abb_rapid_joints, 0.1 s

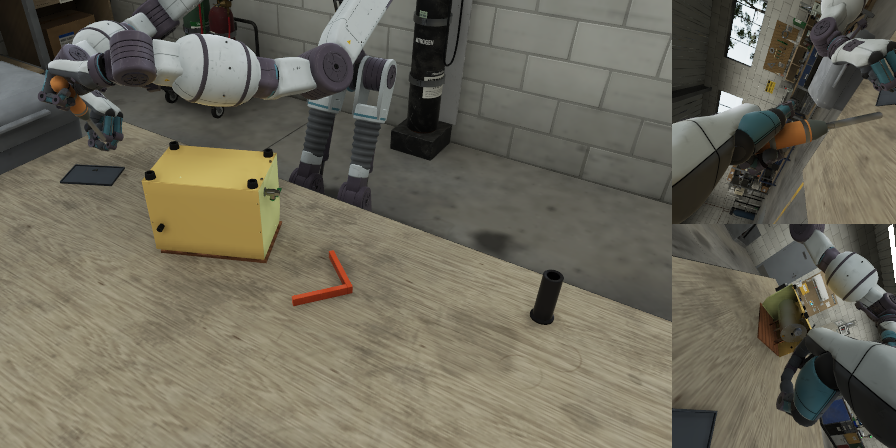R joints 41 49 -27 90 100 -55 -94, 729 -296 127, 50 21 -84, -1 97 24, 0, tips 24 49 133, 28 65 135, 9 55 84. L joints 74 1 -34 60 76 -56 -83, 923 -189 326, 54 -40 -74, 17 91 -37, 0, tips 85 -117 98, 31 -39 87, 7 -40 73. Torso joints 523. Base. Camera 1609 871 856, -71 -39 -58, -48 88 0
T_ROB_R: MoveAbsJ [41.4,48.7,-26.8,89.9,99.6,-55.4,-94.0], vmax, fine, tool0;
T_ROB_R: g_MoveTo 0.0;
T_ROB_R: Set_thumb [24.0,49.5,132.9];
T_ROB_R: Set_index [27.9,65.5,135.1];
T_ROB_R: Set_middle [9.1,54.7,83.9];
T_ROB_L: MoveAbsJ [74.3,1.5,-34.1,59.9,75.9,-55.9,-83.1], vmax, fine, tool0;
T_ROB_L: g_MoveTo 0.0;
T_ROB_L: Set_thumb [85.5,-117.1,98.0];
T_ROB_L: Set_index [31.0,-39.5,87.2];
T_ROB_L: Set_middle [7.0,-40.5,72.6];
Set_torso [522.8];
Set_base [0.0,0.0,0.0];

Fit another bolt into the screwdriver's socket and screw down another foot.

T_ROB_R: MoveAbsJ [39.6,45.6,-23.0,88.8,105.8,-57.7,-113.3], vmax, fine, tool0;
T_ROB_R: g_MoveTo 0.4;
T_ROB_R: Set_thumb [24.2,52.1,131.7];
T_ROB_R: Set_index [28.3,63.0,133.9];
T_ROB_R: Set_middle [9.1,54.7,84.0];
T_ROB_L: MoveAbsJ [74.3,1.5,-34.1,59.9,75.9,-56.1,-82.7], vmax, fine, tool0;
T_ROB_L: Set_thumb [83.7,-117.6,98.8];
T_ROB_L: Set_index [31.5,-39.9,80.8];
T_ROB_L: Set_middle [6.8,-45.7,69.5];
Set_base [0.0,0.1,0.0];
